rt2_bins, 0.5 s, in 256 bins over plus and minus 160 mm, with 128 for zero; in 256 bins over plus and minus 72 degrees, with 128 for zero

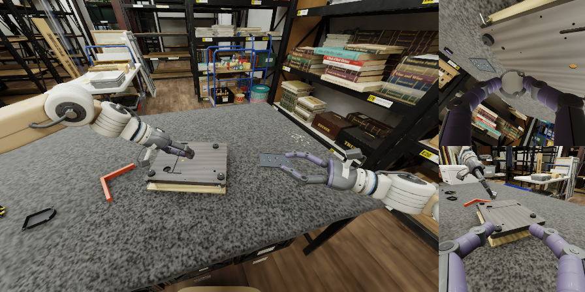R 420 -202 960, 50 86 -10, 87 -50 0, 45, tips 0 -31 146, 0 30 146. L 502 114 920, 28 -63 -73, 44 76 -48, 25, tips 0 21 146, 0 -20 147. Base. Head 0 39. Camera 120 -1 1265, 78 0 -63, 0 -100 0

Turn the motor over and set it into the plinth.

0 128 128 128 128 128 128 165 128 128 128 128 128 128 133 149 122 124 167 166 235 128 128 128 128 128 128 128 128 128 128 128
